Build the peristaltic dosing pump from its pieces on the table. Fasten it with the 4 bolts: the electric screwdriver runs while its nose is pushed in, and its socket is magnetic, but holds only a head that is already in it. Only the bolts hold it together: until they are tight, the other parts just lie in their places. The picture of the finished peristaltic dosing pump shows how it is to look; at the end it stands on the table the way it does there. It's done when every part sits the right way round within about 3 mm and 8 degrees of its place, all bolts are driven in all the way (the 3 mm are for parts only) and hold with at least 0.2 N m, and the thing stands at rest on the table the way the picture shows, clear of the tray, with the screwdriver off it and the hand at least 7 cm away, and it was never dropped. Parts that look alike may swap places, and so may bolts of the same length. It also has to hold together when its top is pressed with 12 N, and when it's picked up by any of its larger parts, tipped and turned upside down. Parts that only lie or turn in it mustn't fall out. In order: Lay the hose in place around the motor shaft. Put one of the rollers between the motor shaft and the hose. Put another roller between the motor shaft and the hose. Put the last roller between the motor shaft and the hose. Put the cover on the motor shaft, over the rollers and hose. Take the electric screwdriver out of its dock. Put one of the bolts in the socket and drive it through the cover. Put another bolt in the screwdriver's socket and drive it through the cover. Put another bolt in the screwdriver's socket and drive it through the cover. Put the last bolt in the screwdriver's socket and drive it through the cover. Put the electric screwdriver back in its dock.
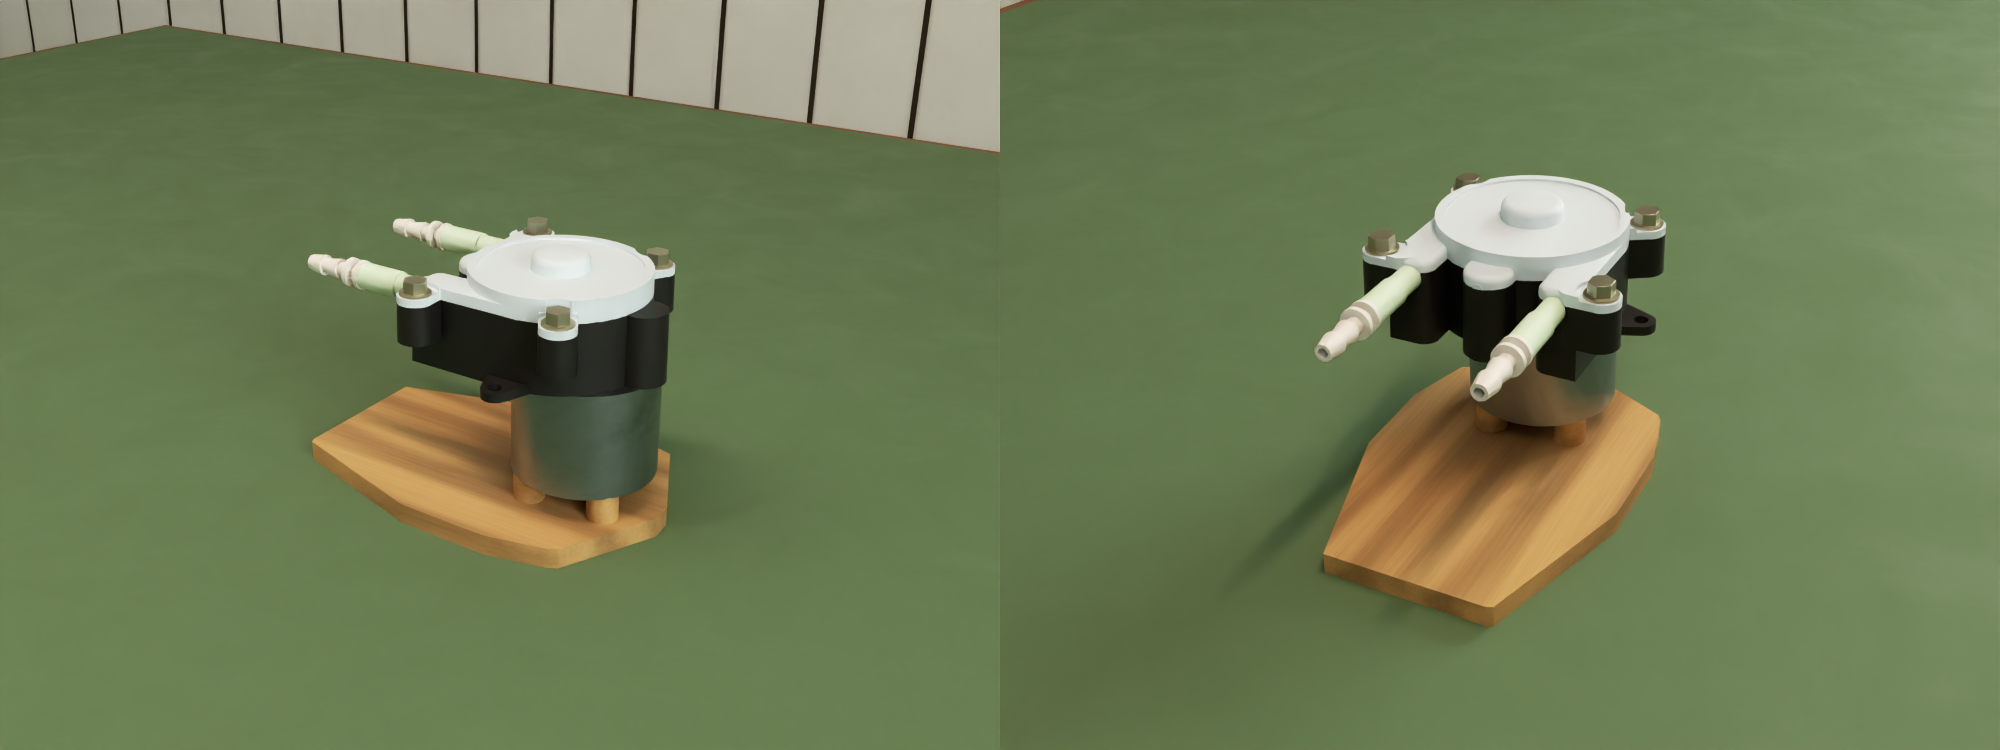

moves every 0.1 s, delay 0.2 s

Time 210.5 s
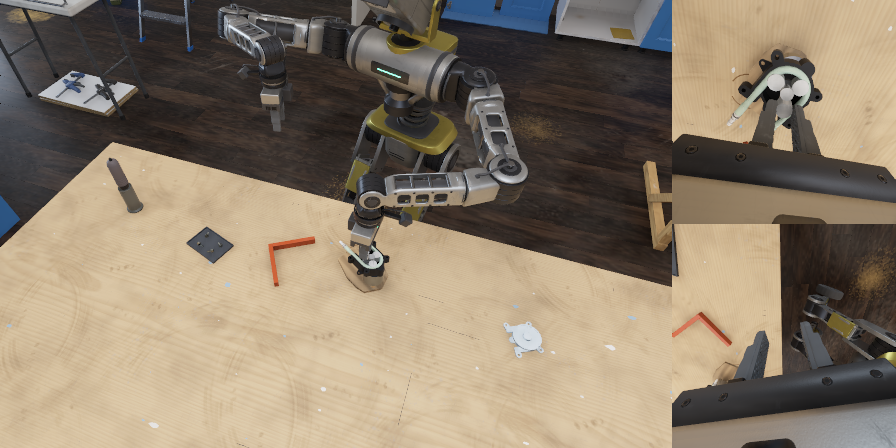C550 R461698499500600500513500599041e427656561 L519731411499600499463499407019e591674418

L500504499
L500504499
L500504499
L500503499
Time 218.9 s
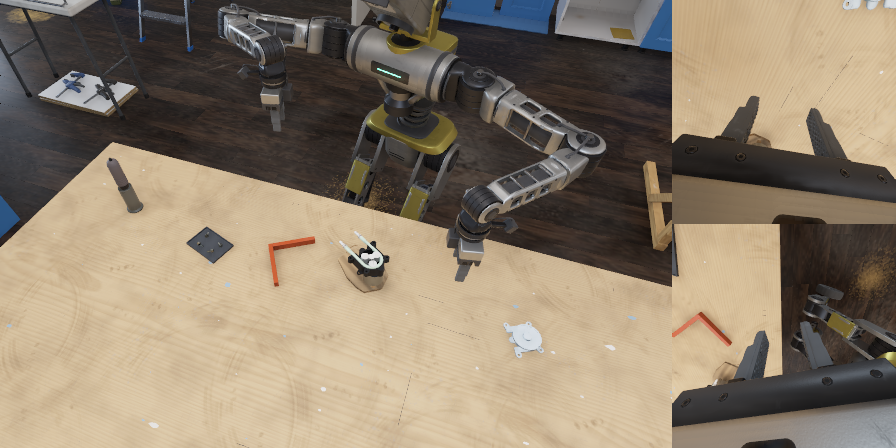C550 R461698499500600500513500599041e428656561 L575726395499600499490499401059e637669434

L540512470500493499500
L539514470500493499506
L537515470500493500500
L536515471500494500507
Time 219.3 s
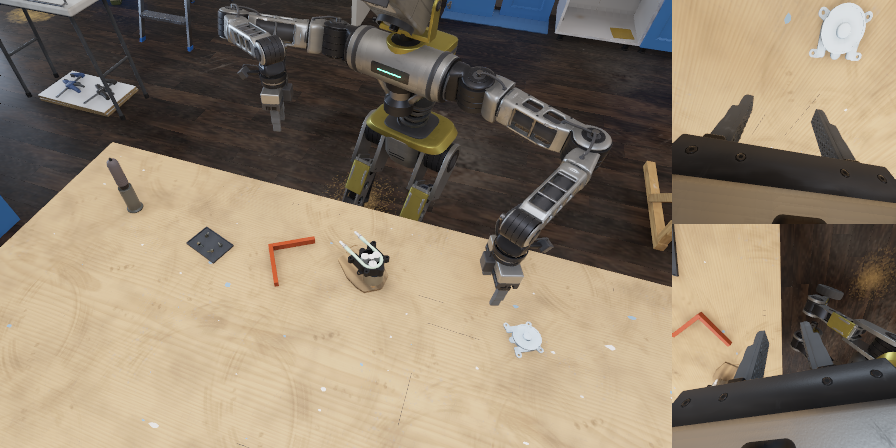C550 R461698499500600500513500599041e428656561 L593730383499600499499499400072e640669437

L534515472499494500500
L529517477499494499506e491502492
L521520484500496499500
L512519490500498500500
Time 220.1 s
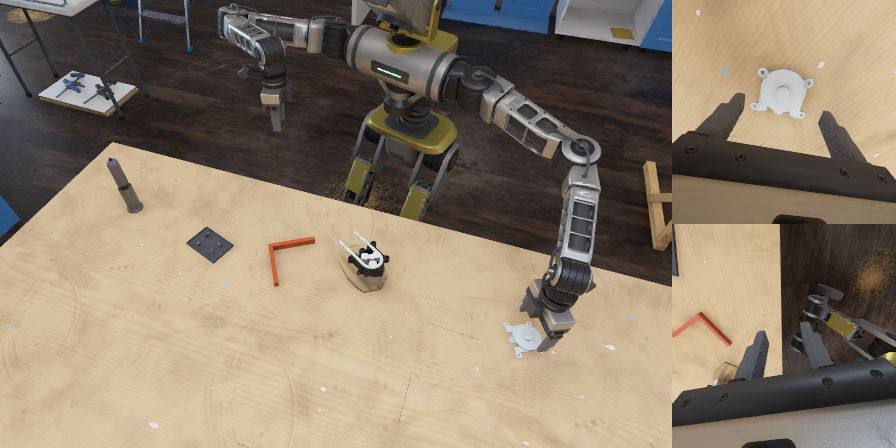C550 R461698499500600500512500599041e427656561 L615745365499600500513500401091e634673433

hold
L500500500500500500496
hold
hold
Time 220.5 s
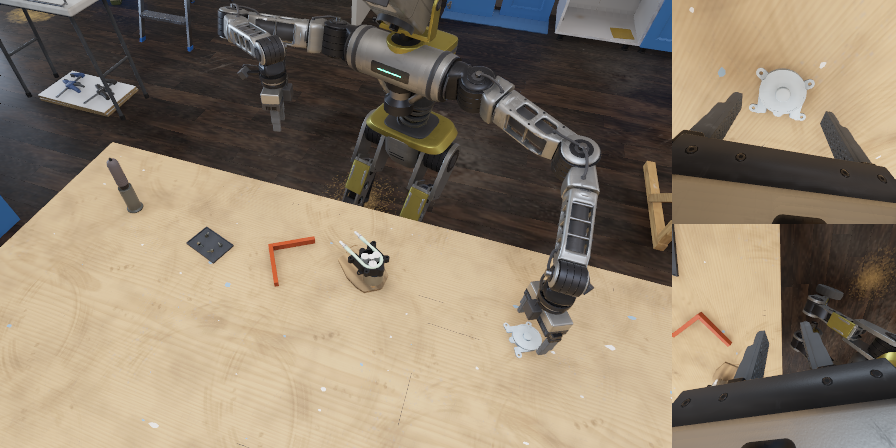C550 R461698499500600500513500599041e427656561 L614746365499600499513499401096e635673433

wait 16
L500500500500500500497
L500503501
L500508501500500500493
L501514501
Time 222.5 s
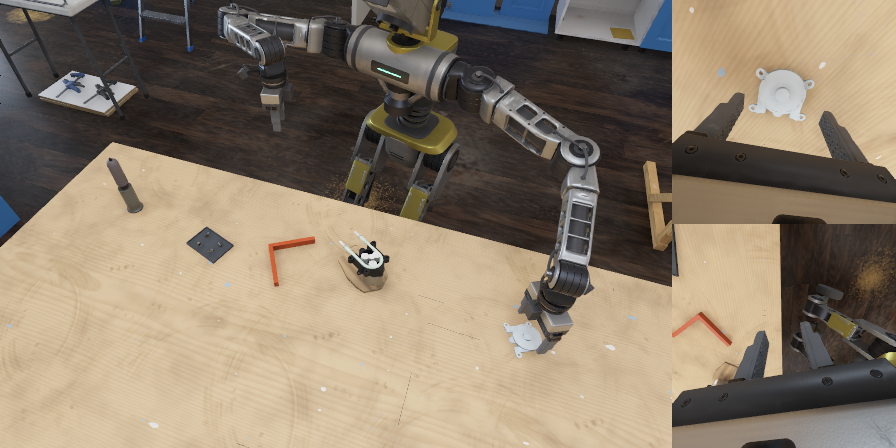C550 R461698499500600500512500599041e427656561 L614746365499600499513499401091e634673433

L501519500500500499496
L500519500
L499515500
L500510501
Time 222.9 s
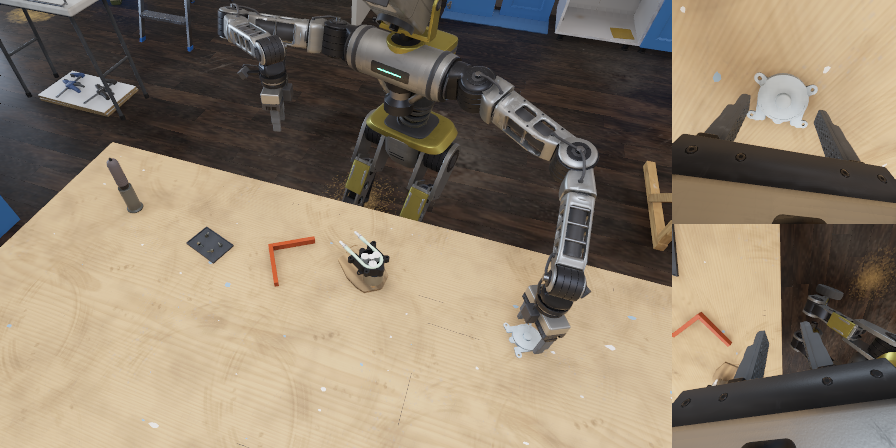C550 R461698499500600500512500599041e427656561 L615752365500600499513499401080e633675432

L500506501
L500503500
L500501500500500500503
hold
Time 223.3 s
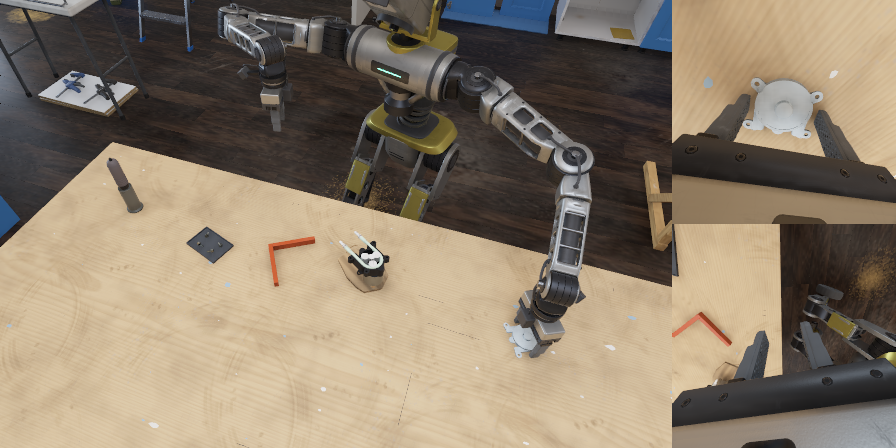C550 R461698499500600500513500599041e427656561 L615756366500600499513499401080e632676432

L500500500500499500476
hold
hold
hold
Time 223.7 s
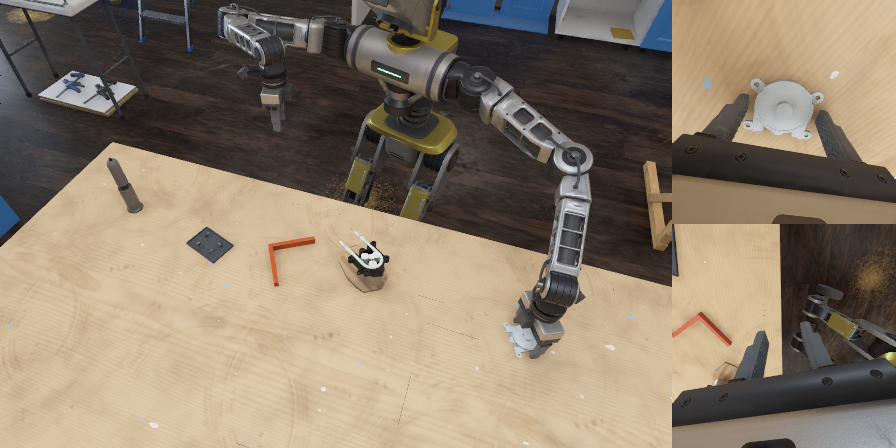C550 R461698499500600500513500599041e427656561 L615756366500600499514499401066e632676432

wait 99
L500494500
L500486500
L495476503500502500500
L487470507500505500500
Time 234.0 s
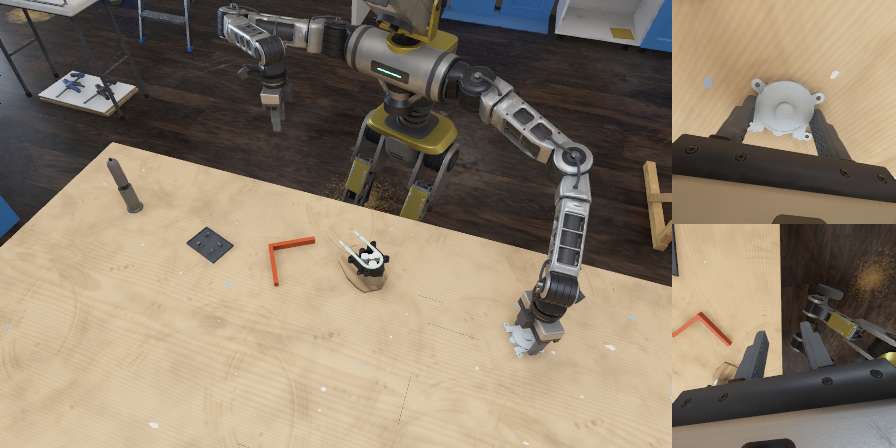C550 R461698498500600500513500599041e427656561 L615755366500600499514499401066e632676432

L475468512500508500500
L465470516500511500500
L458472518500512500500
L458473518501513500500
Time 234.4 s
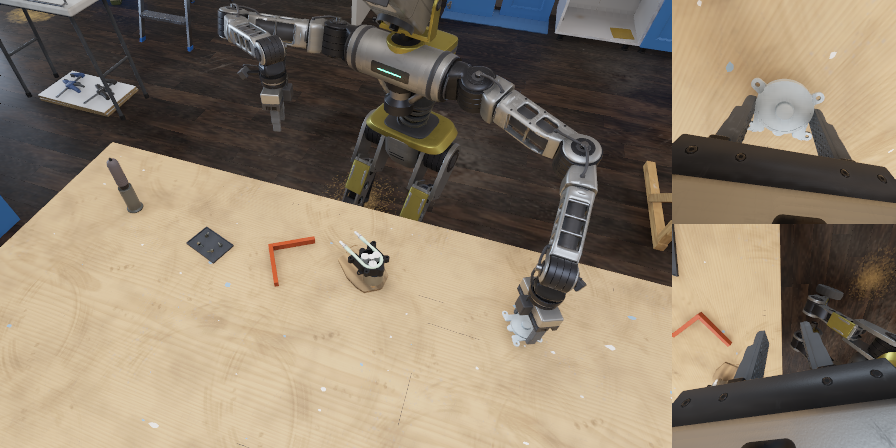C550 R461698499500600500513500599041e427656561 L607742369500600499505499400066e637672434

L459473519501513500500
L460473520500513500500
L461475519500513500500
L461477518501513500500e488494491
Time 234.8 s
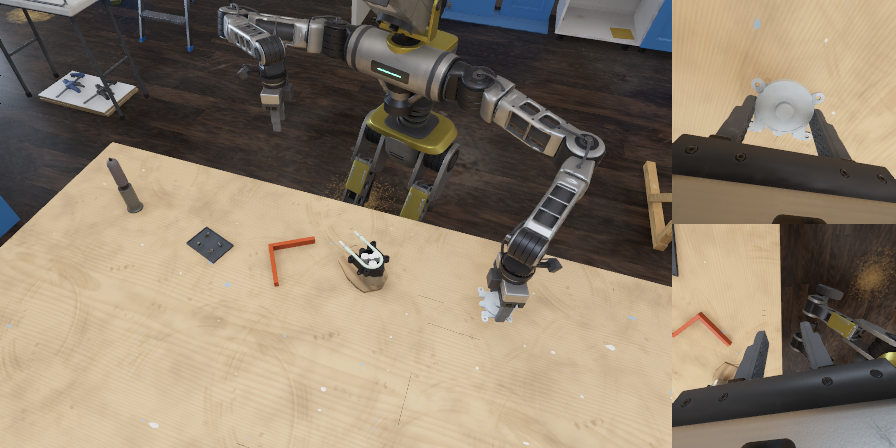C550 R461698499500600500513500599041e427656561 L589730377500600499486499401066e635670433

L460480519501513500500
L459483520500514500500
L458489520500514500500
L456493520500514500500
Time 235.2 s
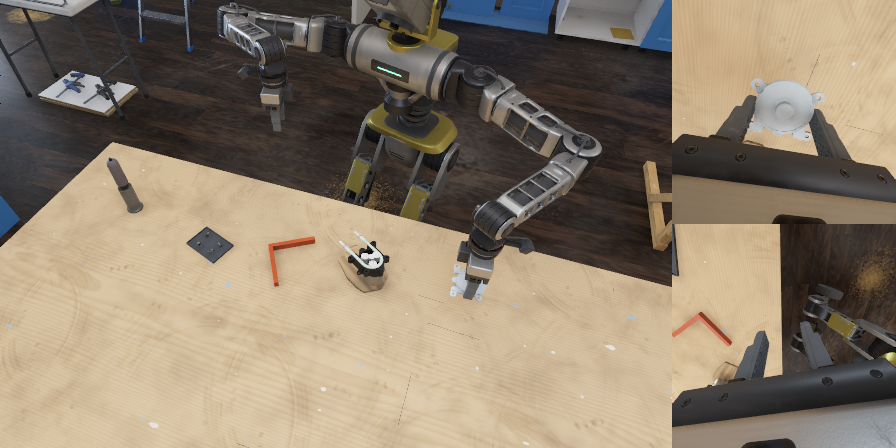C550 R461697498500600500512500599041e427655561 L575722385500600499469499405066e631668430

L456500522500514500500e474499487
Re500503500 L455505524500515500500
L454509524500515500500e468502487
L453509523501515499500
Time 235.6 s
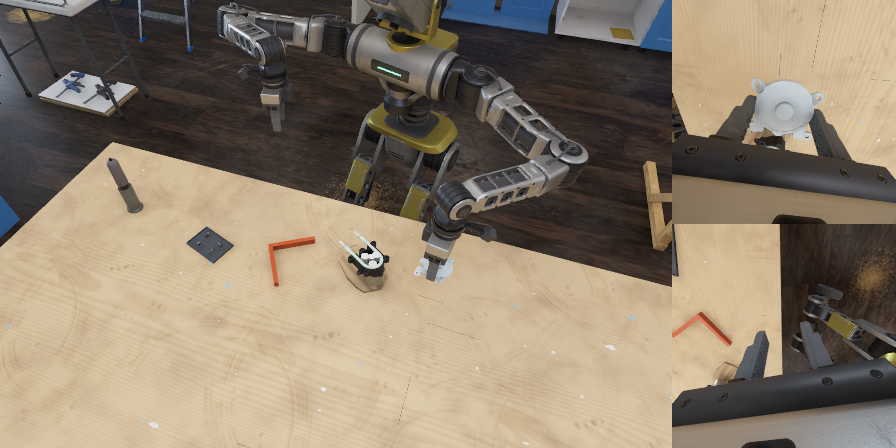C550 R461697498500600500513500599041e427655561 L554719395500600498448499415066e618669424

L452506521500515500500
L452509522500515500500
L457511519500513500500
L466514515500510500500
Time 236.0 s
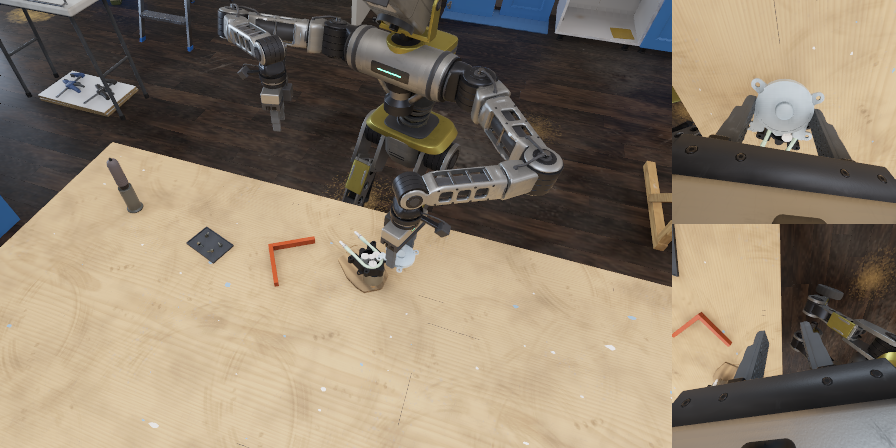C550 R461698499500600500513500599041e427656561 L534723405501600498430499429066e602670419

L481516508500506500500
L494515503
L500509500
hold
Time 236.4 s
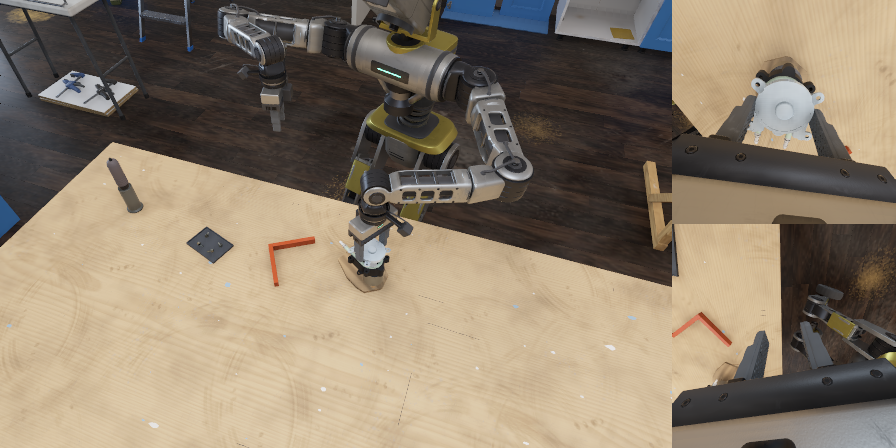C550 R461698499500600500512500599041e427656561 L522729410501600499421500438066e593673418

hold
L500500500
hold
hold
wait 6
